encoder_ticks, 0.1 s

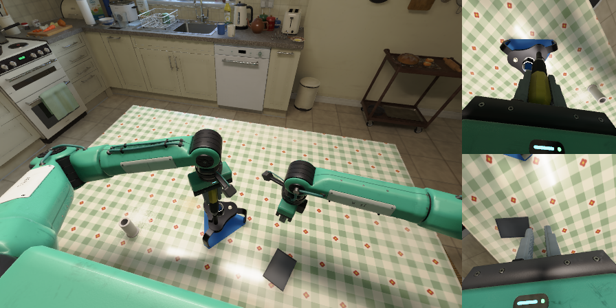R joints 68 30 -93 109 -112 83 6, 483 -76 172, -1 1 -100, 96 -27 -1, 19. L joints 58 42 -70 125 70 -100 -64, 438 154 265, -1 -1 -100, -63 77 0, 28. Torso joints 769. Head 14 46. Camera 133 20 801, 67 17 -72, 24 -97 0
2826,2395,985,3284,769,2987,2113,19,2712,2530,1249,3474,2848,905,1325,28,769,2208,2571

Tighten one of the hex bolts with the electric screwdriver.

2826,2395,985,3283,769,2987,2113,19,2708,2532,1246,3473,2841,910,1323,0,769,2208,2572
